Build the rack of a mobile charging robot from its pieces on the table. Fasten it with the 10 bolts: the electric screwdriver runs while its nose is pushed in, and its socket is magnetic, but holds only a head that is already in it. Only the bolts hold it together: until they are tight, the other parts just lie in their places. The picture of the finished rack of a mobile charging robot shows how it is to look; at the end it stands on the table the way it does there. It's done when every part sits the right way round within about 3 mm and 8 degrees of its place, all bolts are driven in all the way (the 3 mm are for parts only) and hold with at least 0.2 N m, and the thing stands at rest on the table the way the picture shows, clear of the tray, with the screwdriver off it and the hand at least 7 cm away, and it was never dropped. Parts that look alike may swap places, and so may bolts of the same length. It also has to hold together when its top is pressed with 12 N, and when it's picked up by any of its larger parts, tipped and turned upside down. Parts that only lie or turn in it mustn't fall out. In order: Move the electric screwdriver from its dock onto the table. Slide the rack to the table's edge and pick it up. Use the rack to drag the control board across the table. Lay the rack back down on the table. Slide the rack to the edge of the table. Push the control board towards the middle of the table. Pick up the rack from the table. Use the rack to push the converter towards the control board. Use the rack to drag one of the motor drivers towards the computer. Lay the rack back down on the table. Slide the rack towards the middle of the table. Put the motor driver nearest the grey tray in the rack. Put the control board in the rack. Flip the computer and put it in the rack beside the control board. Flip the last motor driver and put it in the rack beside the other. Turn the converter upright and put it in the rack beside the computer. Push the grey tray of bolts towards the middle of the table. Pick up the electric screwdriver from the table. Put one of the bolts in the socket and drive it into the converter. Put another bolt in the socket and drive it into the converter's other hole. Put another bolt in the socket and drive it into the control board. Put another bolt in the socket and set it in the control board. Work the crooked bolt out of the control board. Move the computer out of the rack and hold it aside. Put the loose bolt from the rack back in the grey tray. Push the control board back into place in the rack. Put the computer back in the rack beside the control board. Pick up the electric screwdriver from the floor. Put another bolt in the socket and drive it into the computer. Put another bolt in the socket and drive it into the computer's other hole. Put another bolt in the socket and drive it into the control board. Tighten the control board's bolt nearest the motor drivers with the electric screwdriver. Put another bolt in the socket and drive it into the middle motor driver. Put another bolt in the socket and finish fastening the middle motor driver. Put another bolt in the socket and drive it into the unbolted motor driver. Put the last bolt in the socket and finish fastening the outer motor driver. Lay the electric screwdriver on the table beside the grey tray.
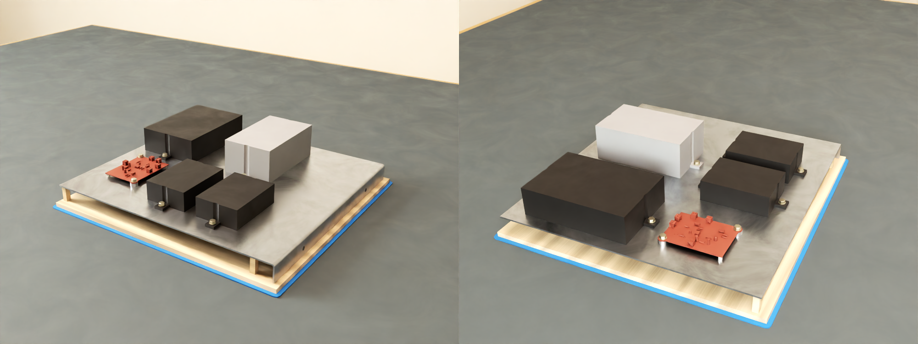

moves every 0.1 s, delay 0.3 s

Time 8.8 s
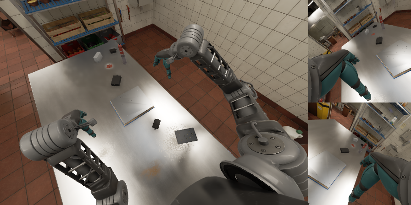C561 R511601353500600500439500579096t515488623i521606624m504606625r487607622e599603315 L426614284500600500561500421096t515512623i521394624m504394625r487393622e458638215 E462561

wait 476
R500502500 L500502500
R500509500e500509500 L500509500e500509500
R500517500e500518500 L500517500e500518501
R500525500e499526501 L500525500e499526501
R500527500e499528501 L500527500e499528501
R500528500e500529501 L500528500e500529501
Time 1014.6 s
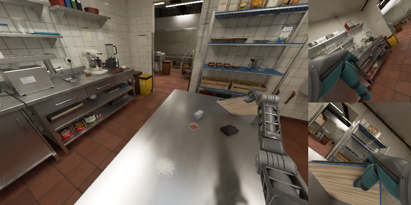C530 R681589422533578552534438571019t516522625i521555625m505555624r487554622e619603307 L386567258479587545535550421096t515512623i522394624m504394625r488393622e407558128 E454530

hold
hold
hold
Rr501493497
hold
hold
hold
hold
hold
hold
hold
hold
hold
hold
hold
hold
hold
hold
hold
Rt502548478
Rm500491496
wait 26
Rt502548478
Rr502492497
hold
hold
Rm500491495r500493497
hold
Rm501491495
Rr501492496
hold
hold
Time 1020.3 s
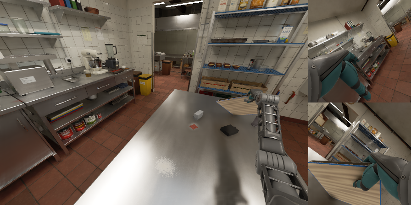C530 R681589422533578553534438571019t515522625i521555625m503555625r487554622e619603307 L386567258479587545535550421096t515512623i522394624m504394625r488393622e407558128 E454530

hold
hold
hold
hold
hold
hold
hold
hold
hold
Rr502492496
hold
hold
Rr501493497
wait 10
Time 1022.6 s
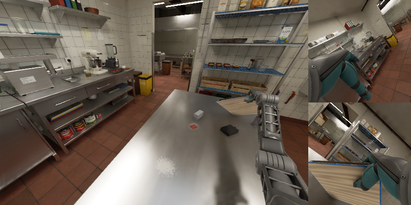C530 R681589422533578552534438571019t515522625i522555625m504555625r488554622e619603307 L386567258479587545535550421096t515512623i522394624m504394625r488393622e407558128 E454530

hold
hold
hold
hold
hold
Ri498478488
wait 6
Ri498478489
hold
hold
hold
Ri499477488
hold
hold
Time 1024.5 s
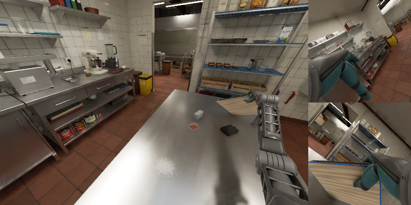C530 R681589422533578553534438571019t515522625i520556625m504555625r488554622e619603307 L386567258479587545535550421096t515512623i522394624m504394625r488393622e407558128 E454530

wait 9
R500498502 B499500500
R499498503 B498500500
R498498503 B497499500
R497497503e503498499 B496498500
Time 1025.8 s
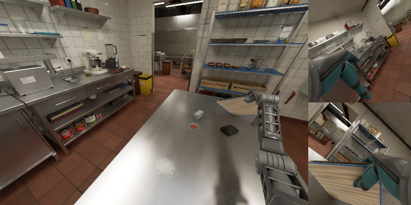C530 R681589422533578552534438571019t515522625i522555625m504555625r488554622e619603307 L386567258479587545535550421096t515512623i522394624m504394625r488393622e407558128 E454530

R495497504 B494498500
R495498505r501492496 B493498500
R494498504 B492498500
R493498505 B492498500
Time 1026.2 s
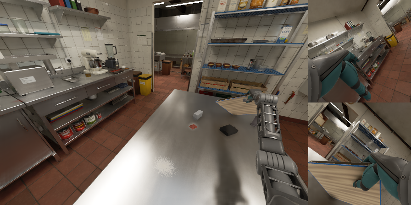C530 R680589423533578552534438571019t515522625i522555625m504555625r488554622e619603307 L386567258479587545535550421096t515512623i522394624m504394625r488393622e407558128 E454530

R492498506r500493496 B491497500
R491497506t503548478 B490497500
R491497507 B489497500
R490498506 B488496500
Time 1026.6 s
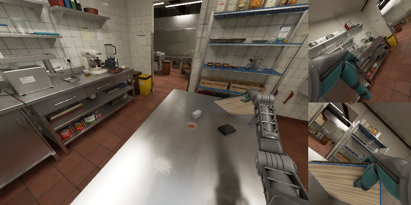C530 R675591424533578553533438571019t515522625i522555625m504555625r489554621e618604306 L385569256478587545535550421096t515512623i522394624m504394625r488393622e406559127 E454530

R489497507 B487496500
R489497508 B486496500
R488497508 B486496500
R487497508 B486495500
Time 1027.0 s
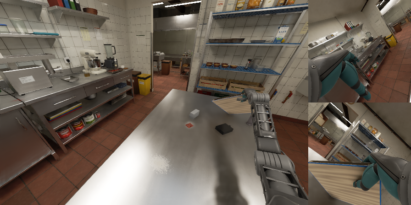C531 R673593425533578553534438571019t515522625i522555625m504555625r488554621e618606306 L386570256478587545535550421096t515512623i522394624m504394625r488393622e407561127 E454530

R486497509 B485495500
R487497509 B484495500
R486498508 B484495500
R486498508 B484495500
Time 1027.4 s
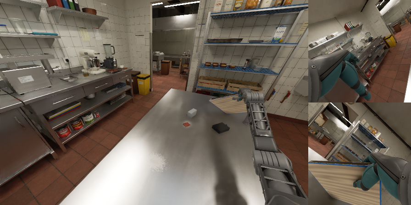C530 R666590430533578553533438571019t515522625i522555625m504555625r488554621e616603309 L385567257478587545535550421096t515512623i522394624m504394625r488393622e406558128 E454530

R485497510 B483495500
R485497510e501495503 B483495500
R485497509 B482495500
R485497509 B482495500
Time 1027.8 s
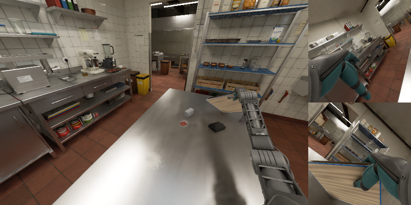C531 R659593432533578553534438571019t515522625i522555625m504555625r488554621e614606309 L384570257478587545535550421096t515512623i522394624m504394625r488393622e405561127 E454530

R485497509 B483494500
R485497510 B483494500
R485497511 B483495500
R485498509 B483495500
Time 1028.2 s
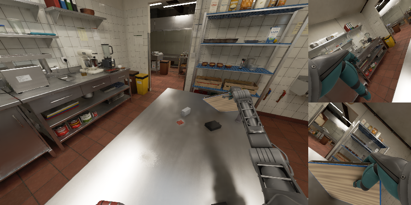C530 R655593435533578553534438571019t516522625i522555625m504555625r488554621e616604309 L386570256478587545535550421096t515512623i522394624m504394625r488393622e407561127 E454530

R485498508 B483495500
R486497509 B483495500
R486497509 B484495500
R487497509 B484495500
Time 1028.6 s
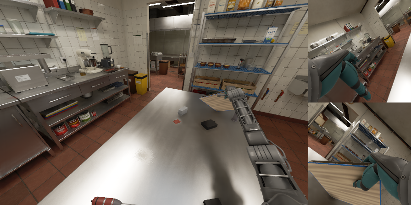C530 R647593438533578553533438571019t515522625i522555625m504555625r488554621e614602311 L386570255478587545535550421096t515512623i522394624m504394625r488393622e407561126 E454530

R487497509e500490504 B485495500
R487497508 B485495500
R488497508 B486496500
R488498508r501493497 B487496501
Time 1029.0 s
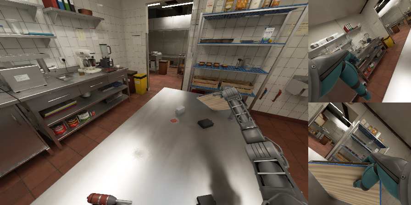C530 R640594442532578553533438571019t515522625i522555625m504555625r488554621e612601314 L386572255478587545535550421096t515512623i522394624m504394625r488393622e408562125 E454530

R489498507 B488496500
R490497508 B488497500
R491497507 B489497500
R492498505 B490497500
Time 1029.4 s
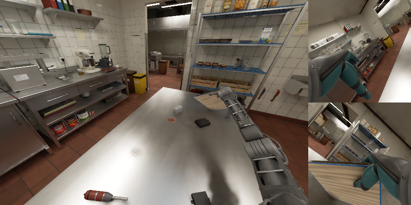C530 R635594446533578553533438571019t515522625i522555625m504555625r488554621e611598316 L385572256478587545535550421096t515512623i522394624m504394625r488393622e407562127 E454530

R492497506 B491497500
R493497506 B491497500
R494497505 B492498500
R495497504 B494498500
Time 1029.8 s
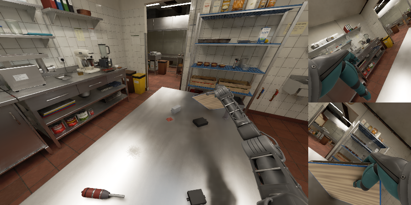C531 R632595448533578553533438571019t516522625i522555625m504555625r488554621e612597317 L388572255478587545536550421096t515512623i522394624m504394625r488393622e410563126 E454530

R495497504 B495498500
R496497505 B496499500
R498497503 B497499500
B498499500
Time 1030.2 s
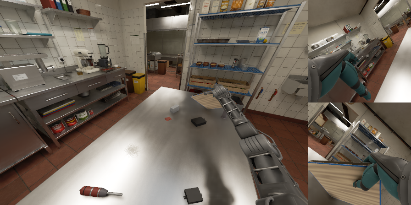C529 R628593449533578553534438571019t515522625i522555625m504555625r488554621e607595319 L384570258479587545534550421096t515512623i522394624m504394625r488393622e404561129 E454530

R500497503
hold
hold
hold
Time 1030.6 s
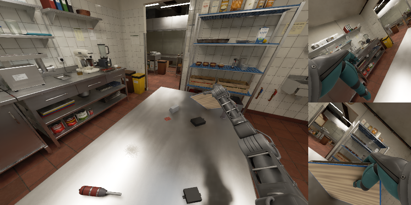C531 R625594453533578553533438571019t515522625i522555625m504555625r488554621e605597322 L383572260478587545535550421096t515512623i522394624m504394625r488393622e404563131 E454530

hold
hold
hold
hold
hold
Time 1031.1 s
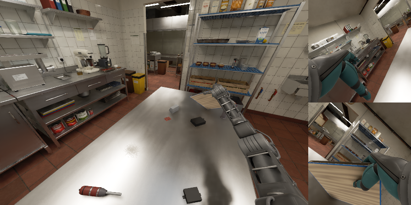C531 R625594453533578553533438571019t515522625i522555625m504555625r488554621e605597323 L383572260478587545535550421096t515512623i522394624m504394625r488393622e404563131 E454530

hold
hold
R500496501502500499500
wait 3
R501495501 L501502501
L501505501
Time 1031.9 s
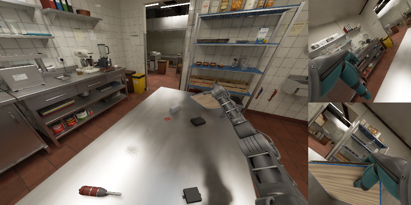C531 R625595453533578553533438571019t515522625i522555625m504555625r488554621e605597322 L383572260478587545535550421096t515512623i522394624m504394625r488393622e404563131 E454530

Rm500490495e497505503 L500510501e500510500
Re496508504 L500513502e500515501
Re497510505 L500516502e501518501
R500495502e498511506 L501518502e503519500
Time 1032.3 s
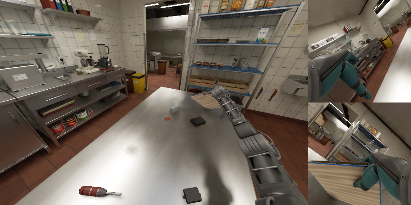C531 R625594453533578553533438571019t515522625i522555625m504555625r488554621e605597322 L383573260478587545535550421096t515512623i522394624m504394625r488393622e404563130 E454530

Rm501491495e497514507 L501520501e503522500
Re496514507 L501520501e503522501
Re495513506 L500521501e502522501
Re494513506 L500520502e502521501
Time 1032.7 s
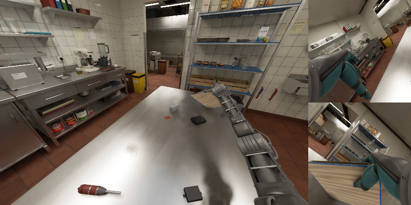C530 R624589454533578553533438571019t515521625i522555625m504555625r488554621e603595324 L383575260478587545535550421096t515512623i522394624m504394625r488393622e405564130 E454530

Re494512506 L500519502e503519500
R500497501e495512506 L501518502e503519501
Ri498477488 L501514501e503516500
L501511501
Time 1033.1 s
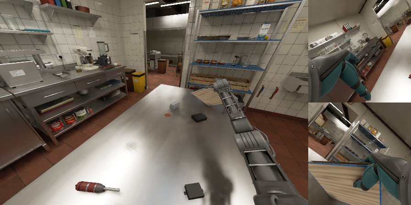C530 R629579452533578553533438571019t515521625i522555625m504555625r488554621e604590325 L386574260478587545535550421096t515512623i522394624m504394625r488393622e407563130 E454530

R500496501 L500507501e502508500
Re499499502
R500497502501500499500e500499501
L501499502e500500500
